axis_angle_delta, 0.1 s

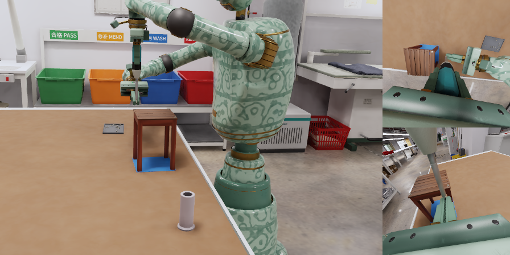R 483 18 212, 0 94 -35, 100 0 1, 2. L 481 30 376, -1 -1 -100, -11 -99 1, 34. Base. Camera 620 1620 588, -21 -94 -28, -98 21 5

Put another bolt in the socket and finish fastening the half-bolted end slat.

right position: -0.2 0.0 -0.1; rotation: 0.98 0.20 -0.05 0.2; gripper: 0.0
left position: -0.1 0.0 -0.3; rotation: 0.07 0.02 1.00 7.5; gripper: 0.0
base: 0.0 0.0 0.0
